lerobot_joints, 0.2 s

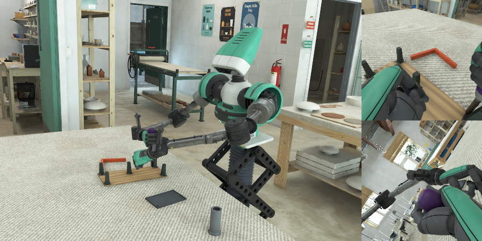R joints 38 34 -37 79 140 -76 0, 447 -59 184, -70 71 12, 71 70 1, 0, tips 36 63 103, 20 35 71, 5 36 68, -9 33 63, -22 32 60. L joints 82 29 -95 73 122 -30 1, 567 -34 64, -32 -55 -77, -86 51 0, 0, tips 21 -44 81, 18 -47 124, 6 -43 74, -10 -40 66, -22 -39 60. Torso joints 228. Base. Camera 1181 1371 686, -49 -84 -25, -87 49 5
{"right_j1.pos": 37.9, "right_j2.pos": 34.3, "right_j3.pos": -36.6, "right_j4.pos": 78.5, "right_j5.pos": 140.2, "right_j6.pos": -75.9, "right_j7.pos": -0.3, "right_grip.pos": 0, "right_thumb_x.pos": 35.5, "right_thumb_y.pos": 62.7, "right_thumb_z.pos": 103.3, "right_index_x.pos": 19.8, "right_index_y.pos": 35.2, "right_index_z.pos": 71.2, "right_middle_x.pos": 5.5, "right_middle_y.pos": 36.2, "right_middle_z.pos": 68.1, "right_ring_x.pos": -9.0, "right_ring_y.pos": 32.7, "right_ring_z.pos": 62.7, "right_little_x.pos": -21.9, "right_little_y.pos": 31.6, "right_little_z.pos": 59.6, "left_j1.pos": 81.8, "left_j2.pos": 29.4, "left_j3.pos": -95.4, "left_j4.pos": 72.8, "left_j5.pos": 121.5, "left_j6.pos": -30.2, "left_j7.pos": 0.9, "left_grip.pos": 0, "left_thumb_x.pos": 20.6, "left_thumb_y.pos": -43.9, "left_thumb_z.pos": 80.5, "left_index_x.pos": 17.6, "left_index_y.pos": -47.4, "left_index_z.pos": 124.4, "left_middle_x.pos": 5.7, "left_middle_y.pos": -43.5, "left_middle_z.pos": 73.9, "left_ring_x.pos": -9.6, "left_ring_y.pos": -39.9, "left_ring_z.pos": 66.0, "left_little_x.pos": -22.2, "left_little_y.pos": -39.2, "left_little_z.pos": 59.8, "t1.pos": 228.0, "forward.pos": 0.0, "left.pos": 0.0, "turn_left.pos": 0.0}

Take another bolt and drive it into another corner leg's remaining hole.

{"right_j1.pos": 38.3, "right_j2.pos": 33.5, "right_j3.pos": -36.7, "right_j4.pos": 76.6, "right_j5.pos": 140.0, "right_j6.pos": -76.7, "right_j7.pos": -1.2, "right_grip.pos": 0, "right_thumb_x.pos": 34.2, "right_thumb_y.pos": 64.9, "right_thumb_z.pos": 102.2, "right_index_x.pos": 21.6, "right_index_y.pos": 45.3, "right_index_z.pos": 54.3, "right_middle_x.pos": 6.6, "right_middle_y.pos": 45.3, "right_middle_z.pos": 56.3, "right_ring_x.pos": -10.1, "right_ring_y.pos": 43.8, "right_ring_z.pos": 55.0, "right_little_x.pos": -22.0, "right_little_y.pos": 42.0, "right_little_z.pos": 48.8, "left_j1.pos": 81.7, "left_j2.pos": 29.2, "left_j3.pos": -95.3, "left_j4.pos": 72.4, "left_j5.pos": 121.7, "left_j6.pos": -30.4, "left_j7.pos": 0.7, "left_grip.pos": 0, "left_thumb_x.pos": 20.6, "left_thumb_y.pos": -44.0, "left_thumb_z.pos": 80.6, "left_index_x.pos": 16.9, "left_index_y.pos": -47.8, "left_index_z.pos": 124.0, "left_middle_x.pos": 5.7, "left_middle_y.pos": -43.5, "left_middle_z.pos": 74.0, "left_ring_x.pos": -9.6, "left_ring_y.pos": -39.9, "left_ring_z.pos": 66.1, "left_little_x.pos": -22.2, "left_little_y.pos": -39.2, "left_little_z.pos": 59.8, "t1.pos": 227.6, "forward.pos": 0.0, "left.pos": -0.1, "turn_left.pos": 0.0}
